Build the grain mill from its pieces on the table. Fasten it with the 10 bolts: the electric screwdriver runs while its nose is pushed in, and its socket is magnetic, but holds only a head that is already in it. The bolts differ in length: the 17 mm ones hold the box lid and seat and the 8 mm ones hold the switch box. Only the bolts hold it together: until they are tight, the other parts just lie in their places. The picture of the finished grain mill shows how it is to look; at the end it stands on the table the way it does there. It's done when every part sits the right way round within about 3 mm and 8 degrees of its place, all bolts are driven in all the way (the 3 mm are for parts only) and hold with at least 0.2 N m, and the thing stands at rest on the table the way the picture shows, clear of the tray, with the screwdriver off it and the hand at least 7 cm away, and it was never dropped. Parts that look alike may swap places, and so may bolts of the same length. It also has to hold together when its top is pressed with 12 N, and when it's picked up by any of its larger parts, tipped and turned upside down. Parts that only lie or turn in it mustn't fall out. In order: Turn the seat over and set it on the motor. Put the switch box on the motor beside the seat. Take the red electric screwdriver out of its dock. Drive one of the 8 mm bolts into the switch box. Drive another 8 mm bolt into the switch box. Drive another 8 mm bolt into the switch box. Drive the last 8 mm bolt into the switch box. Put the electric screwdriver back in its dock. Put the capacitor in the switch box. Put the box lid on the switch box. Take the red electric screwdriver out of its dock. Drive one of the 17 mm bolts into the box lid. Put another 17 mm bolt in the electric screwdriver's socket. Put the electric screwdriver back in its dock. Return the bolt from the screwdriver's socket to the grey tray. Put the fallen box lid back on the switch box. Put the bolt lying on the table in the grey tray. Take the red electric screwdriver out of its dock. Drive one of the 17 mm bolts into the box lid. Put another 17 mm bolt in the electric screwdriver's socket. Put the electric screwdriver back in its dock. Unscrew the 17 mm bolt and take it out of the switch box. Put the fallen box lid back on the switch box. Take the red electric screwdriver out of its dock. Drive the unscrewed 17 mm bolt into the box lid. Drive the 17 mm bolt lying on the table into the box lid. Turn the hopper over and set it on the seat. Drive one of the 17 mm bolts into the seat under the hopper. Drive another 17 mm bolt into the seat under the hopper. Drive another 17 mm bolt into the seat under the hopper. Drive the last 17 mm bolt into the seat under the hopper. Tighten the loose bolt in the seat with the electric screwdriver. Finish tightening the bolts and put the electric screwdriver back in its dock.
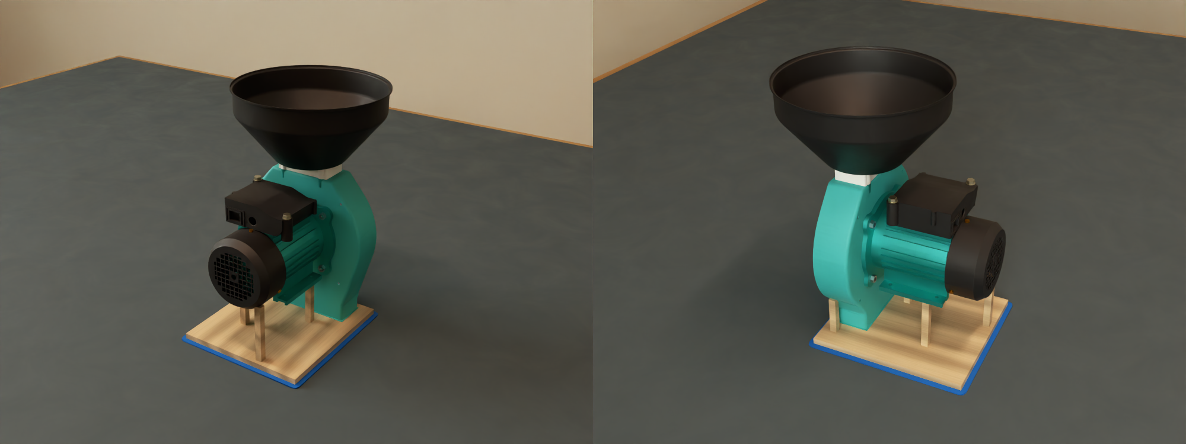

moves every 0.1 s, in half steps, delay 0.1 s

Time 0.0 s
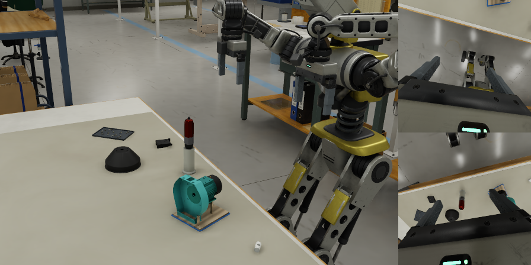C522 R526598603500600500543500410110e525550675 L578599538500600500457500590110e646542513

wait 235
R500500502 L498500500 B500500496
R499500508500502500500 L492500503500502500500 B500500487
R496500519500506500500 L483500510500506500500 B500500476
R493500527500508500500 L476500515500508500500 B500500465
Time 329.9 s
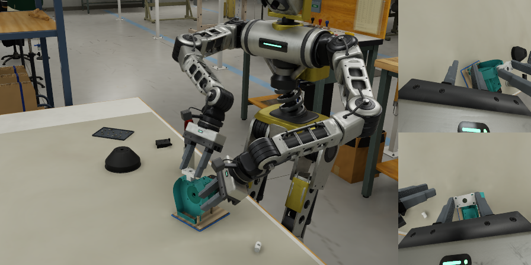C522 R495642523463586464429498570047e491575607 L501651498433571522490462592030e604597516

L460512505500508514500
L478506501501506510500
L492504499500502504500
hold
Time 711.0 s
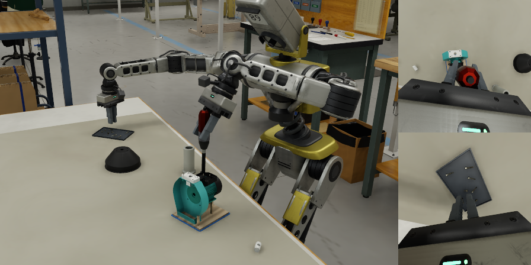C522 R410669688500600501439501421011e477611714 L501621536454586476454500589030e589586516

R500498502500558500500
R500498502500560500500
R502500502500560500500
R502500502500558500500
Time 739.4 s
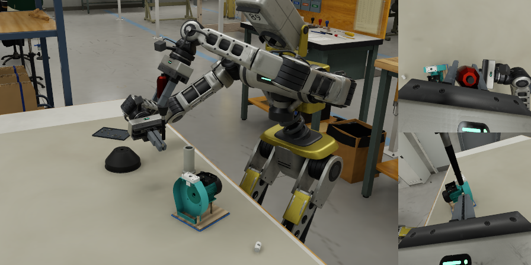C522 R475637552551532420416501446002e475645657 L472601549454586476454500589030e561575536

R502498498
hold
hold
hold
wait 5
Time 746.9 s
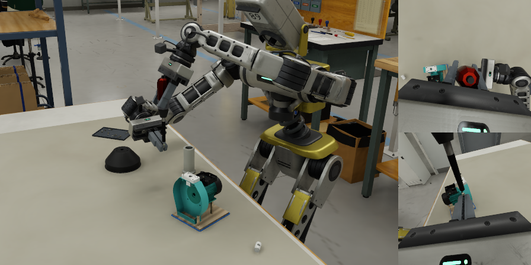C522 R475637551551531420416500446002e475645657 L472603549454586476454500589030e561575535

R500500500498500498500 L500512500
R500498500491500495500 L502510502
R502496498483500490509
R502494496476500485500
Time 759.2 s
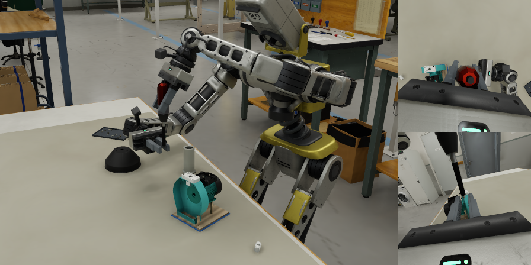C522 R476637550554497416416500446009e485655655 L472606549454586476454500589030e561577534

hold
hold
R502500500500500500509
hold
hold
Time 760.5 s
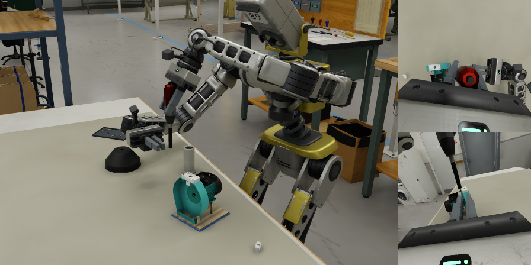C522 R471638558554502416416497446008e483654661 L480607544454585476454500589030e569578528

R461518575509498527500 L571536457
R459524579512498533500 L568538458
R457526584512496535500 L557538467
R456524586512494535500 L544536477
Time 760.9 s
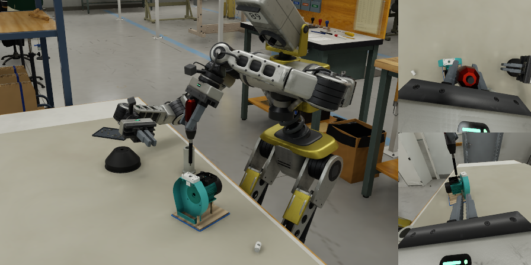C522 R462643575553521418419481444008e478649674 L495616535454585476454500589030e584584518

R456524586512492535500 L526530485
R454524584512492535505 L511520493
R454524584514490533500 L502510498e506498499
R456524584514490533500 L500502500
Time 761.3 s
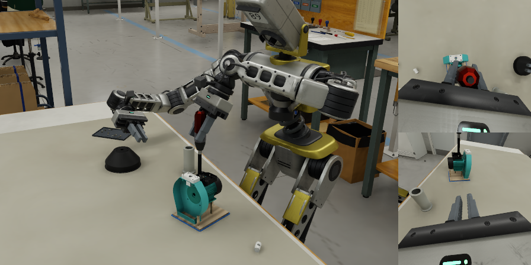C522 R453648592549540423428469438013e476644683 L498621533454586476454500589030e588587516

R456522584514488535500
R456522586516486532500
R456522588516486530500
R456524588514486531500e496462537
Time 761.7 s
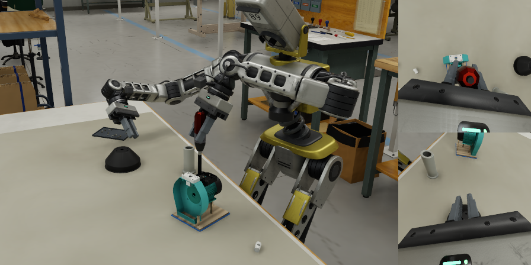C522 R442653614543562434446459426013e474636693 L498621533454586476454500589030e588586516

R454524588516484530500
R454524586518484530500
R454524586518482530500
R454524588517482528505
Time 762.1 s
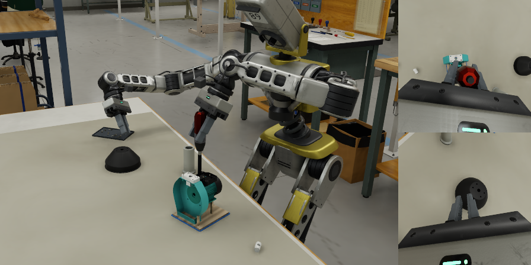C522 R433658631535577446463458417013e473630699 L498621533454586476454500589030e588586516

R454522588517482526500
R456520588519480526500
R454520588519478526500
R452522588519478526500
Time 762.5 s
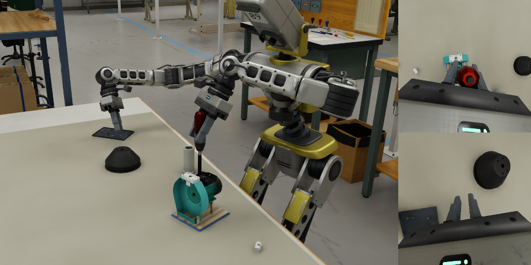C522 R421663653524590464488466407018e473623703 L498621533454586476454500589030e588586516

R452522590521480524500
R452518590523478521500
R452516590523478521500
R454518588523478521500
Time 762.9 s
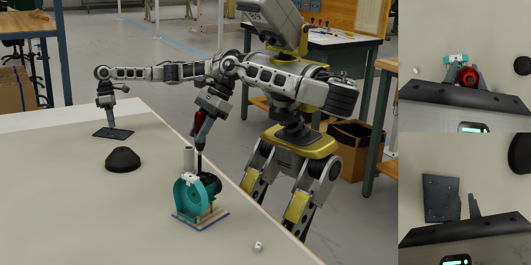C522 R411668674512598482508481402018e473620704 L498621533454586476454500589030e588586516

R455516582522478520500
R458514573520480516500
R468510556516486512500
R480508537511490509500
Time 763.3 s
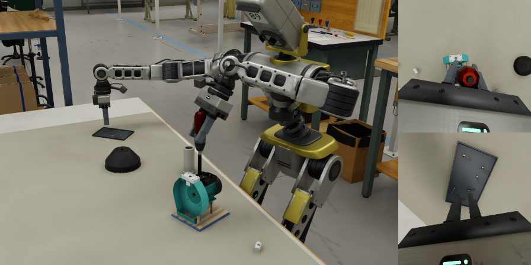C522 R402671690502600498524497403018e472618704 L498621533454586476454500589030e588586516

R490504519
hold
hold
hold
R500500500
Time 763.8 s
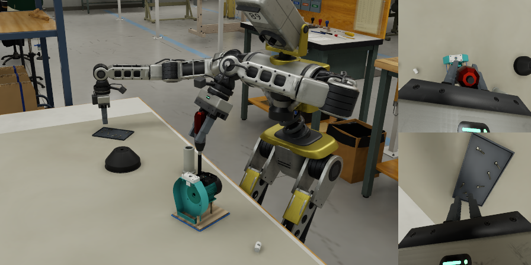C522 R401671693500600500526500403018e472618704 L498621533454586476454500589030e588586516

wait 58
R500502500
R500506500
R500514500
R498522500500502500500
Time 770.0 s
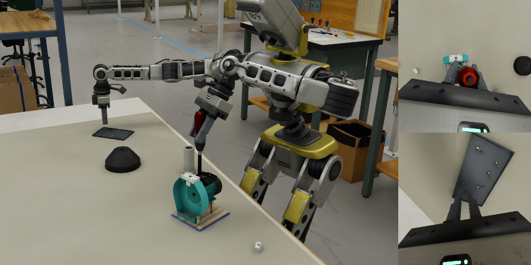C522 R401672692500600500526500403018e472618704 L498621533454586476454500589030e588586516

R498526500
R500526500500502502500
R500522500
R500516500
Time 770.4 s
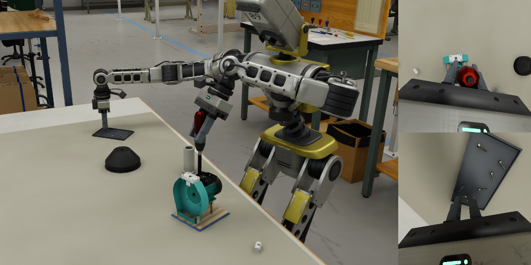C522 R401678692500600500525500403018e472621703 L498621533454586476454500589030e588586516

R500512500
R500508500
hold
R500502500
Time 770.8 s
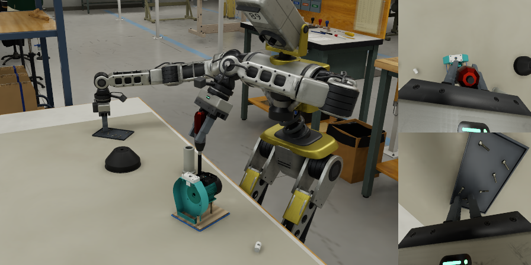C522 R401680692500600500524500403018e472621703 L498621533454586476454500589030e588586516

hold
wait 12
R500500500500500500497
hold
R500500500500500500497
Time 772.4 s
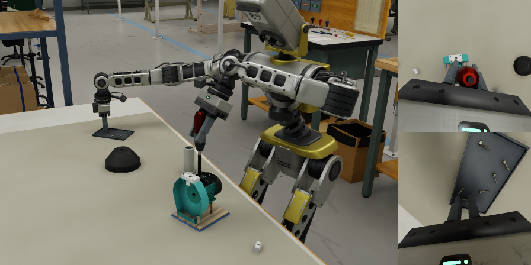C522 R401680692500600500524500403015e472621703 L498621533454586476454500589030e588586516

hold
R500500500500500500497
hold
hold
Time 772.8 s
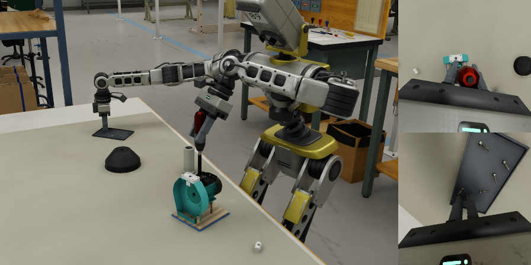C522 R401680692500600500525500403011e472621702 L498621533454586476454500589030e588586516

hold
R500496500
R500490500500500500496
R500486500500500500509
R500484500
R500488500
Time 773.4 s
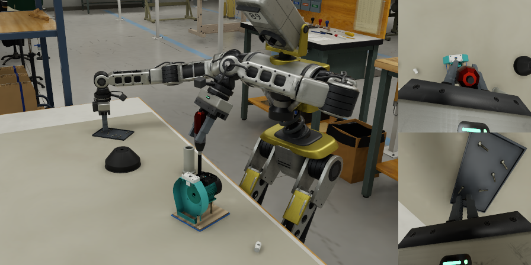C522 R401678692500600500525500403011e472621703 L498621533454586476454500589030e588586516

hold
hold
R500500502
hold
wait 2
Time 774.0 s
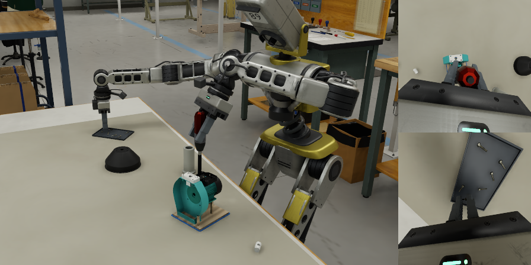C522 R401677692500600500525500403011e472620703 L498621533454586476454500589030e588586516

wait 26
R504500498
R511500493
R521500487
R532502482
R534504480
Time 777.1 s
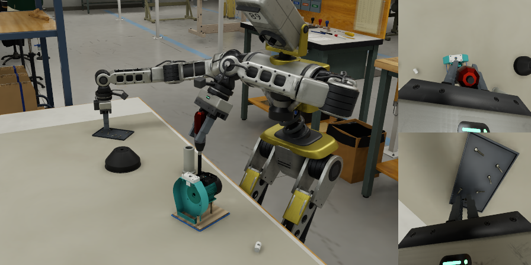C522 R404677690500600501525501403011e475619708 L498621533454586476454500589030e588586516

R530508480
R520512486
R509512495
R504510500
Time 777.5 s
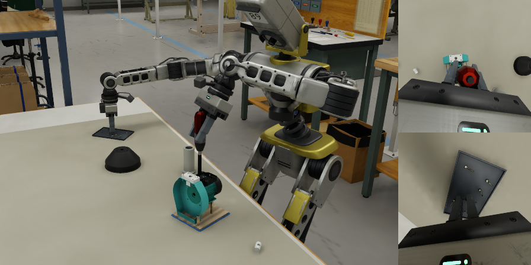C522 R410679687500600501525501403011e477618712 L498621533454586476454500589030e588586516

R502508500
hold
R500502500500500500515
R500502500500500500507
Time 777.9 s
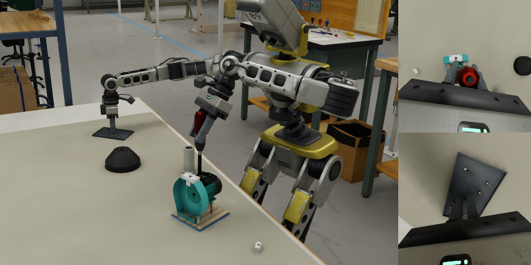C522 R410680687500600500524501403012e477618712 L498621533454586476454500589030e588586516

R500502498500500500497
hold
R500502500500500500497
R500498500
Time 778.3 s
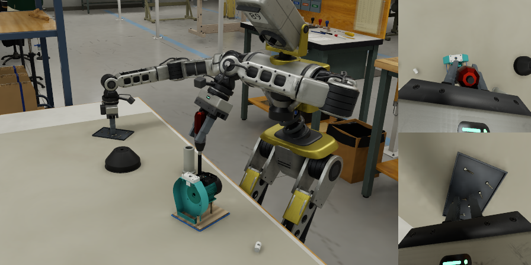C522 R410680687500600500524501403020e477618712 L498621533454586476454500589030e588586516

R500494500
R498484500500506500500
R498476502500516500500
R500472504500528500500e498482504
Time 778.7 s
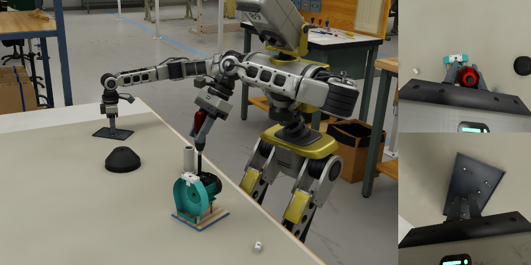C522 R410679687500600501523501403018e477618712 L498621533454586476454500589030e588586516

R500470502500538500500
R498472502500546500500
R498478504500552500497
R498484504500556500509
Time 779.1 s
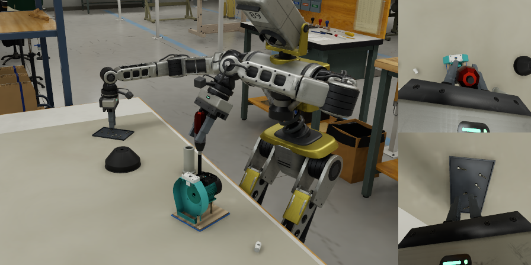C522 R410672687500600501490501401017e477614713 L498621533454586476454500589030e588586516

R500488504500556500497
R500490502500556500500
R498492502500556500497
R498494502498556500500
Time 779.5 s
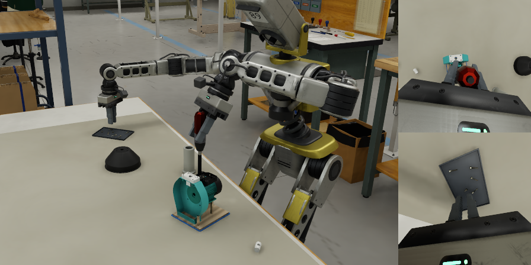C522 R410669688500600501453501412012e477614713 L498621533454586476454500589030e588586516

R500498504498554500500
R500500504500554500500
R498504502500556500500
R498508502500552500500
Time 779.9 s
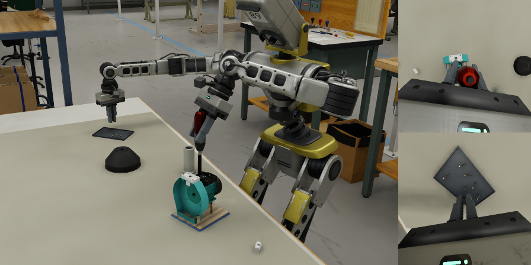C522 R409669689500600500421500439008e477614713 L498621533454586476454500589030e588586516

R500512502500546500500
R500510502500536500500
R500508502500524500500
R500504502500512500500
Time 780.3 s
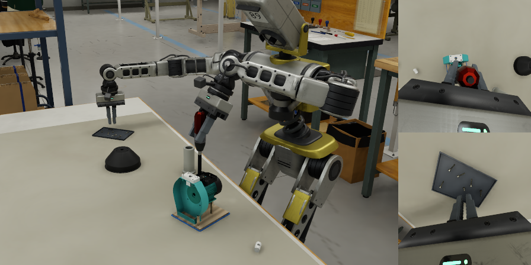C522 R409671689500600500405500470008e477615712 L498621533454586476454500589030e588586516

R500502500500504500500
hold
hold
hold
hold
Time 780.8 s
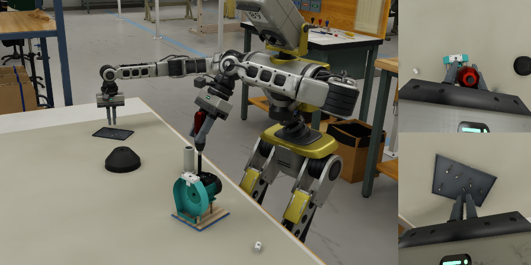C522 R409671689500600500403500475008e477616712 L498621533454586476454500589030e588586516

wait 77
R500510502500498500500 L500502502
R498524502500496500500 L500506502
R498530500500494500500 L500508500
R500530500e500504500 L500506500
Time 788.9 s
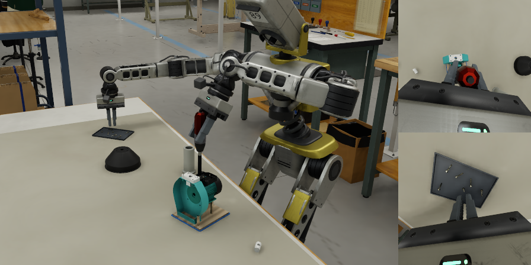C522 R409674689500600500403500474008e477617712 L498622533454586476454500589030e588586516

R500524500500498500500 L500504500
R500516502 L500502500
R500514500
R500512500
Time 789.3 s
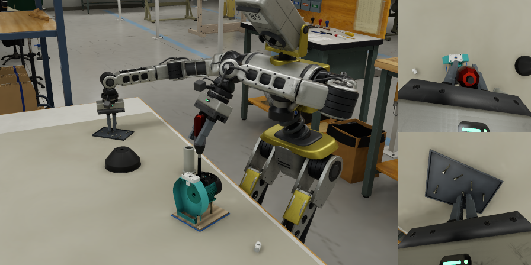C522 R409679690500600500404500472008e477618712 L498623533454586476454500589030e588587516

hold
hold
hold
hold
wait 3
